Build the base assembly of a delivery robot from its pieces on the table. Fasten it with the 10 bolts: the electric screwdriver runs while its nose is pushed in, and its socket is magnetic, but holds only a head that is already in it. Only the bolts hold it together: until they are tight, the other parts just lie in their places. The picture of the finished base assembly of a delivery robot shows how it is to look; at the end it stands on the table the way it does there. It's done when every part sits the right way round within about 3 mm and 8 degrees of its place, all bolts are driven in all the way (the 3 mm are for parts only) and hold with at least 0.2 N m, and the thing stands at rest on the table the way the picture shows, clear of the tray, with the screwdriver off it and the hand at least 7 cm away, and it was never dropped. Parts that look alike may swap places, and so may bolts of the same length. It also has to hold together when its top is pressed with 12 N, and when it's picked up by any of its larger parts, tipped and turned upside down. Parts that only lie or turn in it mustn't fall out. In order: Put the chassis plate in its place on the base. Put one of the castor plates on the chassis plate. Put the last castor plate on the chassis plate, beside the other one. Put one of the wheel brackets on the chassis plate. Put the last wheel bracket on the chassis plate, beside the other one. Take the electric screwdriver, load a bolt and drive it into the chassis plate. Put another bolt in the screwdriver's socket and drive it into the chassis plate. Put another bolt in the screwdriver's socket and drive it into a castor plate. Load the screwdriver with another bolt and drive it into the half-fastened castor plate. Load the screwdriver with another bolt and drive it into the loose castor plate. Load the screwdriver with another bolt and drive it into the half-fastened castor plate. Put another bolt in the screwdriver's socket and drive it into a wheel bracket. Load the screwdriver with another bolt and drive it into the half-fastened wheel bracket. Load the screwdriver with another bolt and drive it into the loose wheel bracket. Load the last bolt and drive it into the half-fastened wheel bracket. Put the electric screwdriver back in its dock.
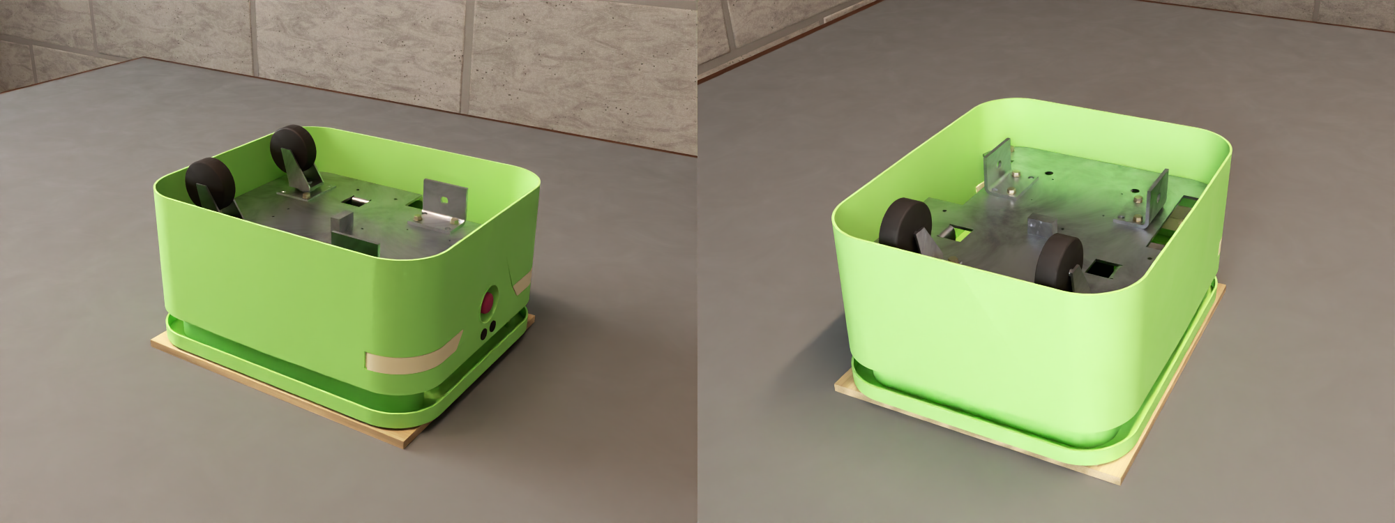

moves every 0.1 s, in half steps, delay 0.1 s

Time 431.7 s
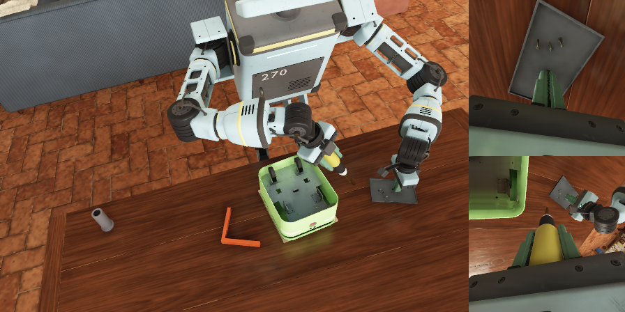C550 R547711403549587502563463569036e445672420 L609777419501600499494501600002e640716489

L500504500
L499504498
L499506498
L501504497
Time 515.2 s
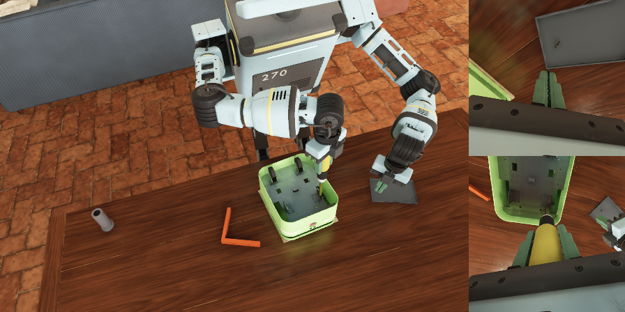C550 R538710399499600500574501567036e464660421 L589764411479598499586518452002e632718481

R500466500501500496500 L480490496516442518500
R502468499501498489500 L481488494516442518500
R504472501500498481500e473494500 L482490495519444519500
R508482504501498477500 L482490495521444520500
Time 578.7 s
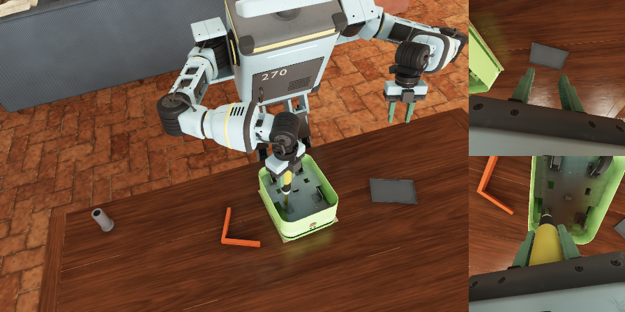C550 R511720396499600500574500567036e439667422 L605719446496597474599501489040e658697509

R494412502
R469418502e479460513
R439434501
R415464503
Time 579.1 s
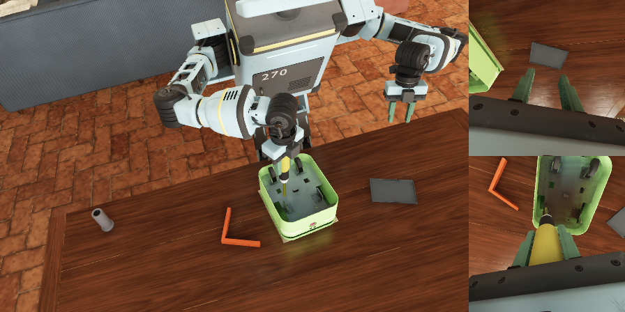C550 R508703396499600500574501567036e437659424 L605719446496597474599501489040e658697509

R400492503
R394502505e416510538
R397504506
R399502508
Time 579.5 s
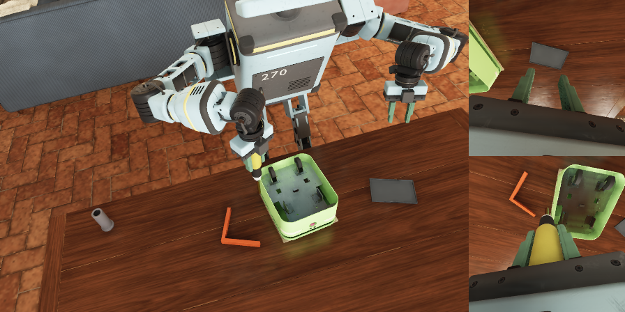C550 R487699397499600500574500567036e420660430 L605719446496597474599501489040e658697509

R399506506
R396504504
R396506504e436512557
R396506503500498500500 Le499502498
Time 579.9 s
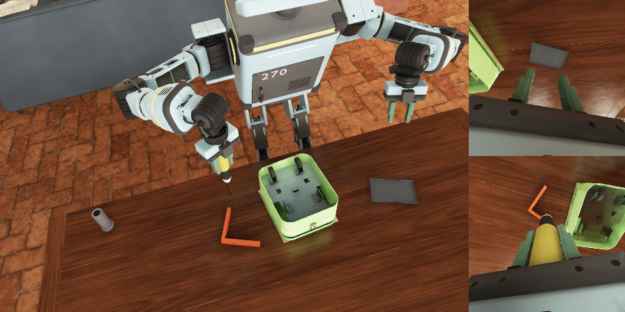C550 R464700397499600500574500567036e404664441 L605719446496597474599501489040e658697509

R396506503
R396508504e453514555
R396498504
R396504504
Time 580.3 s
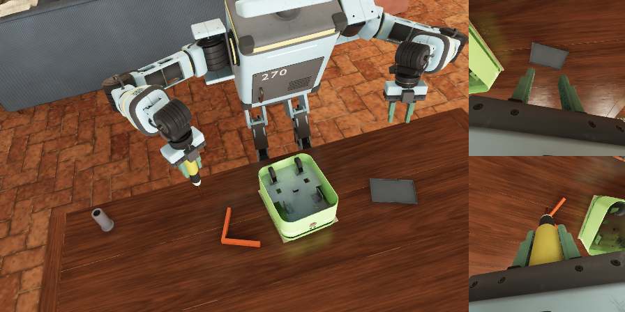C550 R441702398500600500573500568036e392667453 L605719446496596474599501489040e658697509

R396504504
R396504504
R394504505
R395504507
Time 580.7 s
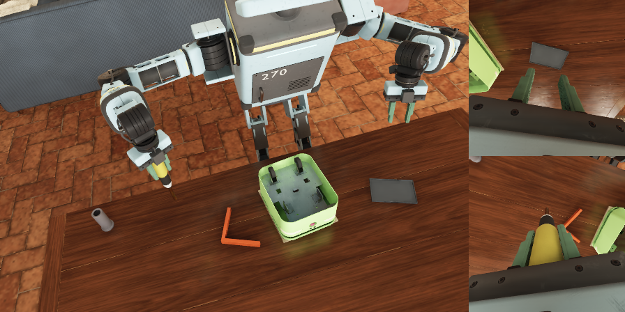C550 R418703398500600500573500568036e384670464 L605719446496597474599501489040e658697509

R397502506498498501500
R397504506
R397504506
R396504504
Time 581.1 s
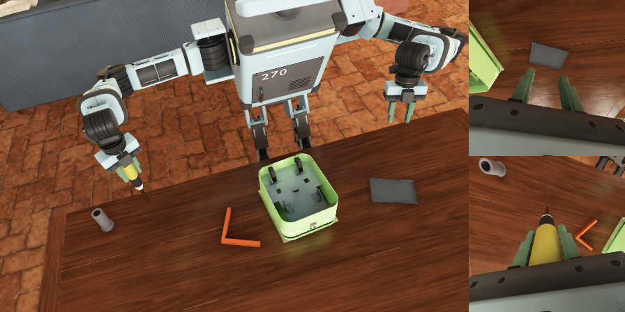C550 R395704399500600500573500569036e381672472 L605719446496597474599501489040e658697509

R396504504
R396504504
R398504504
R399504501
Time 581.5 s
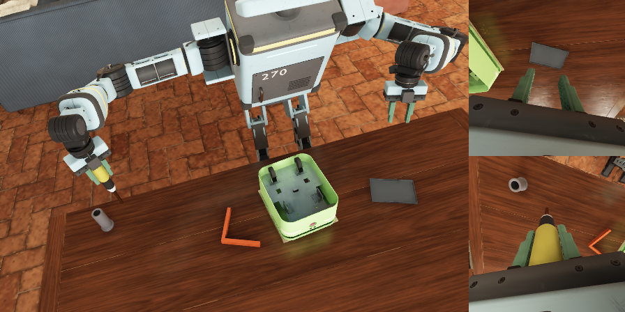C550 R371706400500600500573500569036e380673474 L605719446496597474599501489040e658697509

R404506502
R418512501
R437520502
R464528499
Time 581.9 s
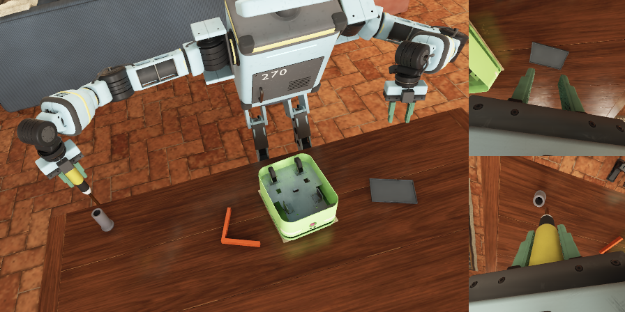C550 R350708401500600500573500569036e382672469 L605719446496597474599501489040e658697509

R487528498
R499516498
R502504499
hold
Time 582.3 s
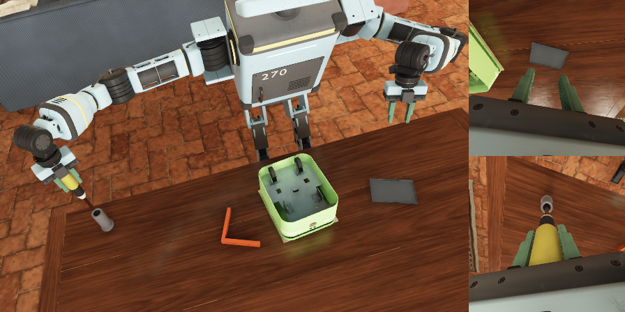C550 R345714401500600500573500569036e383673467 L605719446496597474599501489040e658697509

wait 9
R500498500
hold
R500510500
R502526499
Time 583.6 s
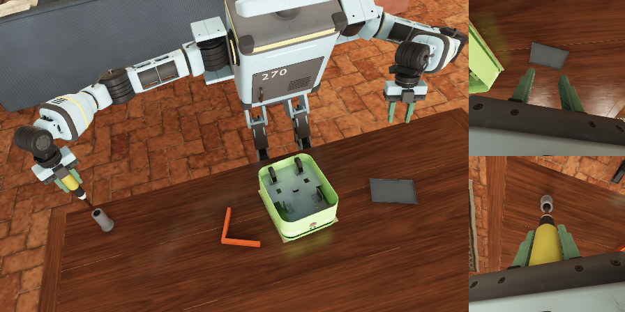C550 R346714401500600500573501569036e383673467 L605719446496597474599501489040e658697509

R502536499
R499540498
R500542500
R500544500
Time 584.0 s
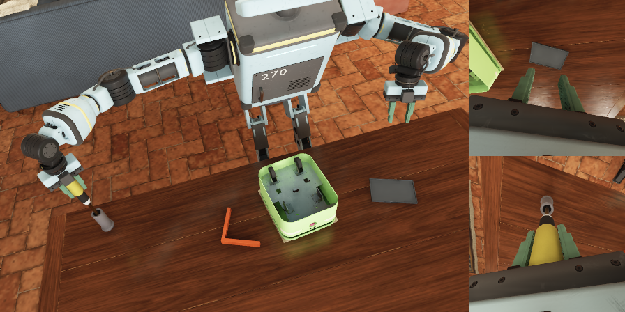C550 R346723400500600500573500569036e382674468 L605719446496597474599501489040e658697509

R500544500
R500542500
R500540500
R500538500
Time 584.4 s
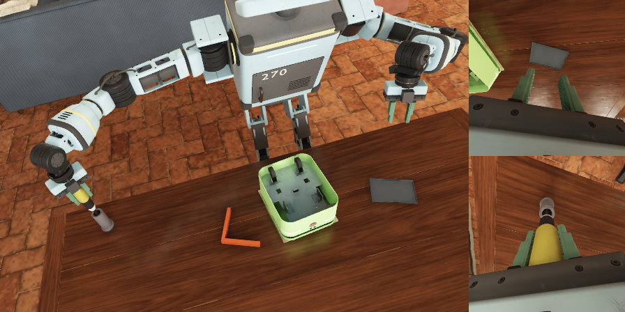C550 R346733400500600500573501569036e382676468 L605719446496597474599501489040e658697509

R502530499
R501520502
R501512502
R500510500
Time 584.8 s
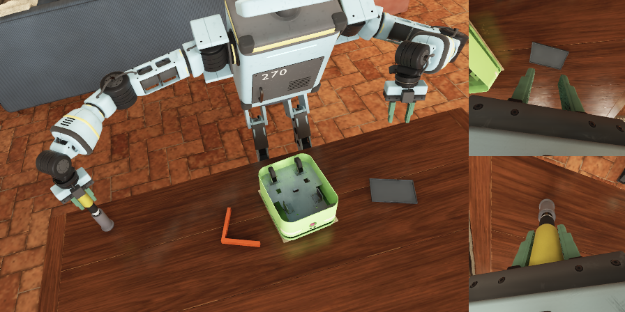C550 R346740400500600500573500569036e382678468 L605719446496597474599501489040e658697509

R500510500
R501508502
R500504500
hold
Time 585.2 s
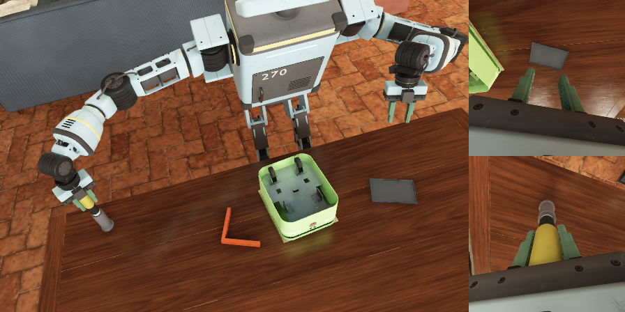C550 R346742400499600500573500568036e382679468 L605719446496597474599501489040e658697509

hold
hold
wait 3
R500502500498500501516
hold
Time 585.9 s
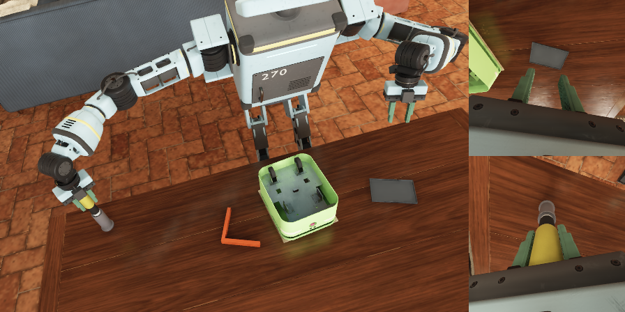C550 R346742400500600500573500568037e382679468 L605719446496597474599501489040e658697509

R500502500500500500500
hold
R500500500
R498488501
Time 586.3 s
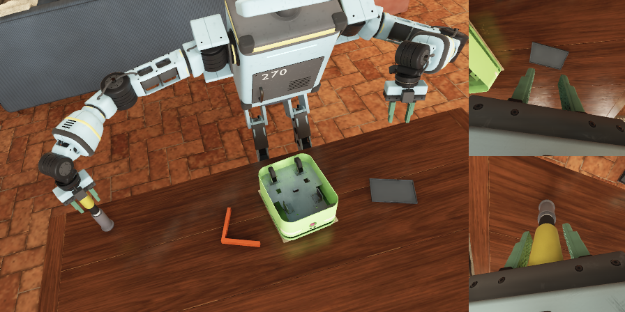C550 R346742400500600500573501569052e382679468 L605719446496597474599501489040e658697509

R498472501500500500505
R500452500
R500436500
R500428500
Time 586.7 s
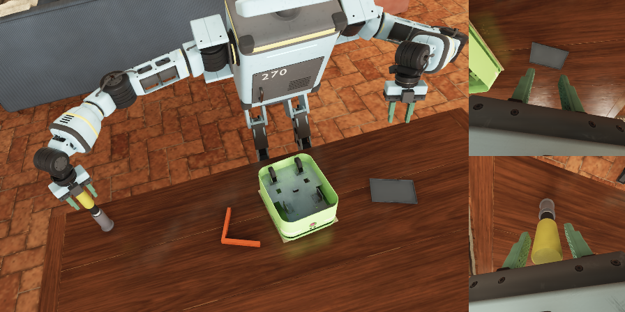C550 R346734400500600500573501569057e382677468 L605719446496597474599501489040e658697509

R502430499500500500503
R502442499
R502458499
R500476500
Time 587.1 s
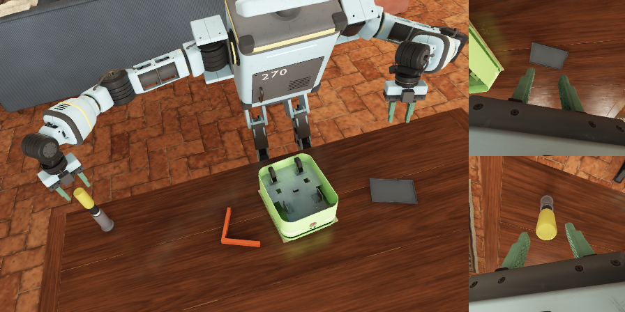C550 R346720400500600499573501569060e382675468 L605719446496597474599501489040e658697509

hold
hold
hold
hold
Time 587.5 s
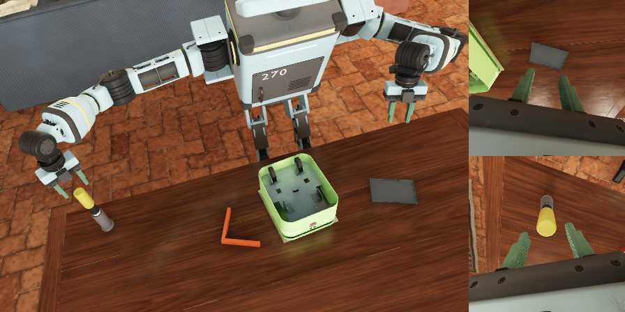C550 R346718400500600499573501569060e382674467 L605719446496597474599501489040e658697509

hold
hold
hold
hold
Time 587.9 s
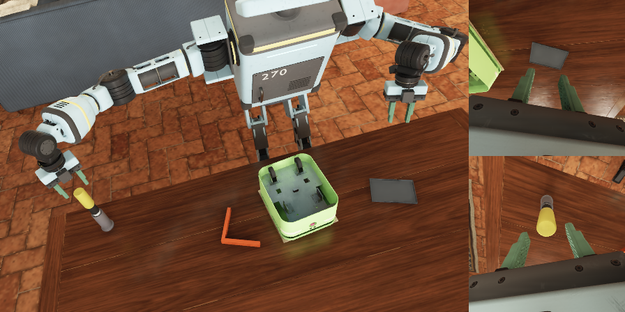C550 R346718400500600499573501569060e382674467 L605719446496597474599501489040e658697509

hold
hold
hold
hold
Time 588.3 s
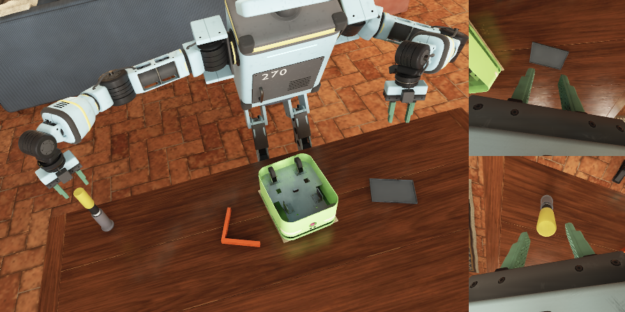C550 R346718400500600499573501569060e382674467 L605719446496597474599501489040e658697509

done
